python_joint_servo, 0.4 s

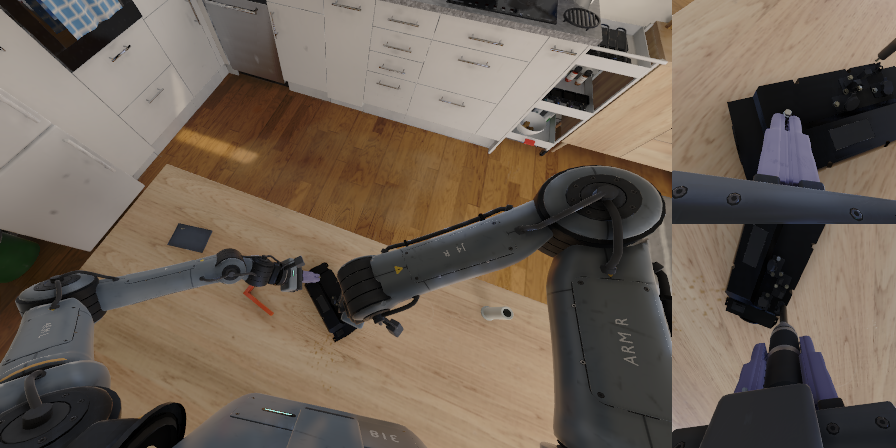R joints 95 8 -115 130 -68 -10 133, 247 -38 215, -1 -1 -100, 97 -25 -1, 30. L joints 28 57 -77 112 -25 -9 -140, 318 102 79, 14 -67 -73, -96 -26 6, 2. Torso joints 672. Base. Head 10 68. Camera 216 10 860, 37 7 -93, 18 -98 0
right.servo_j([1.653, 0.138, -1.999, 2.260, -1.192, -0.178, 2.317])
right.gripper.move(0.030)
left.servo_j([0.490, 0.994, -1.348, 1.951, -0.441, -0.161, -2.447])
left.gripper.move(0.002)
torso.move(0.672)
base.move(0.000, 0.000, 0.000)
head.move(0.176, 1.185)

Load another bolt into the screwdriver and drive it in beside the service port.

right.servo_j([1.655, 0.138, -1.998, 2.261, -1.192, -0.177, 2.318])
right.gripper.move(0.001)
left.servo_j([0.436, 0.843, -1.378, 1.867, -0.314, -0.170, -2.583])
left.gripper.move(0.003)
head.move(0.179, 1.186)
